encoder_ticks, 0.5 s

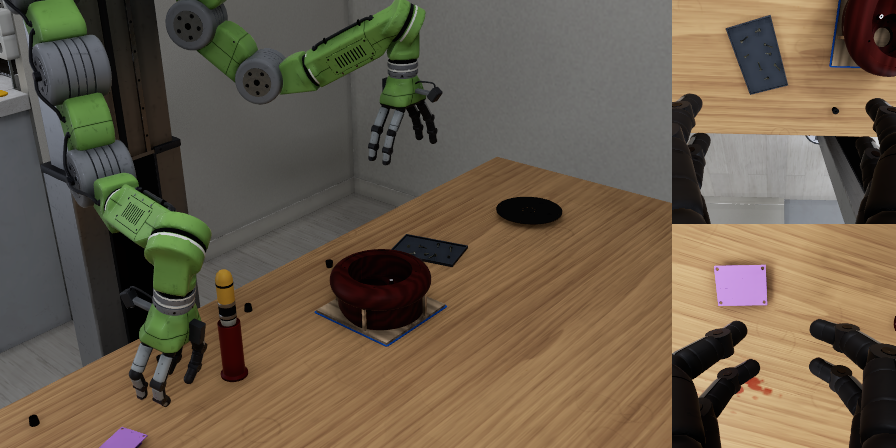R joints 13 35 -26 87 43 -134 -71, 482 -318 108, -20 -7 -98, -30 95 -1, 50, tips 18 -37 147, 18 29 146, -18 30 146, -18 -30 146. L joints 31 -27 64 81 74 -164 133, 374 374 258, 0 0 -100, 0 -100 0, 126, tips 18 74 147, 18 -74 147, -18 -74 147, -18 74 147. Torso joints 833. Base. Camera 1436 -899 883, -64 64 -43, 72 69 -4
2194,2445,1750,3036,2542,520,1235,50,18,-37,147,18,29,146,-18,30,146,-18,-30,146,2403,1743,2778,2967,2889,186,3557,126,18,74,147,18,-74,147,-18,-74,147,-18,74,147,833,0,0,2048

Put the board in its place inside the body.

2287,2418,1763,2998,2448,638,1072,53,18,-35,147,18,35,147,-18,35,147,-18,-35,147,2403,1707,2870,2914,2904,170,3572,126,18,74,147,18,-74,147,-18,-74,147,-18,74,147,816,0,0,2048
